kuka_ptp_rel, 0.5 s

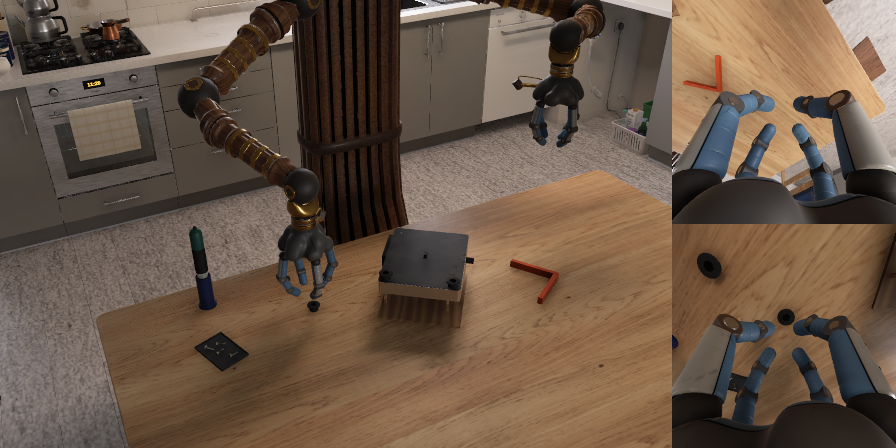R joints 69 69 -103 87 69 -76 23, 649 -494 844, 0 0 -100, 100 0 0, 44, tips 0 -32 178, 32 0 179, 0 32 178, -32 0 179. L joints 60 76 -89 116 77 -97 55, 605 280 1059, 0 0 -100, -100 0 0, 44, tips 0 32 179, 32 0 179, 0 -32 179, -32 0 179. Torso joints 435. Base. Camera 1919 -974 1832, -78 35 -51, 43 90 -4

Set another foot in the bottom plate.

R: PTP_REL {A1 -0.86, A2 -2.78, A3 -2.12, A4 -2.55, A5 -2.30, A6 2.85, A7 0.01}
L: PTP_REL {A1 0.01, A2 -0.04, A3 -0.05, A4 -0.01, A5 -0.06, A6 0.03, A7 -0.01}
L: GRIP(44.7)
